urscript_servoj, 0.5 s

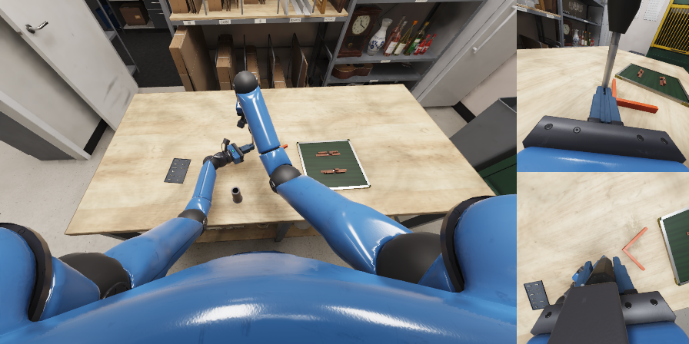R joints -23 47 79 -11 -108 27, 679 -7 248, 34 -6 -94, -17 -99 1, 37. L joints -3 23 56 90 -56 81, 671 0 81, 50 -86 -12, -86 -50 0, 2. Torso joints 623. Base. Camera 99 -4 773, 52 -3 -86, -6 -100 0
servoj([-0.4023, 0.8134, 1.3776, -0.2001, -1.8899, 0.4785]) # right
rq_move(154) # right
servoj([-0.0497, 0.3987, 0.9742, 1.5661, -0.9812, 1.4097]) # left
rq_move(250) # left
set_torso([0.623])
set_base([0.000, 0.000, 0.0000])

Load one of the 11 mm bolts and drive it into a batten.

servoj([-0.4008, 0.8152, 1.3833, -0.1947, -1.8969, 0.4788]) # right
rq_move(181) # right
servoj([-0.0492, 0.3950, 0.9813, 1.5690, -0.9827, 1.4106]) # left
rq_move(220) # left
